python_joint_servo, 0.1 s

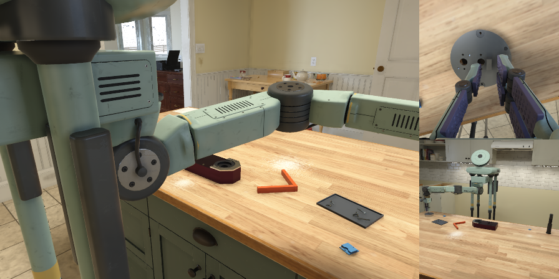R joints 12 99 97 70 79 87 -61, 656 -458 828, 0 0 -100, -35 -94 0, 22. Torso joints 621. Base. Camera -3 -406 1222, 69 65 -32, 68 -73 -1
arm.servo_j([0.207, 1.723, 1.691, 1.226, 1.383, 1.511, -1.062])
arm.gripper.move(0.022)
torso.move(0.621)
base.move(0.000, 0.000, 0.000)

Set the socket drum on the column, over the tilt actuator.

arm.servo_j([0.206, 1.708, 1.701, 1.229, 1.394, 1.496, -1.068])
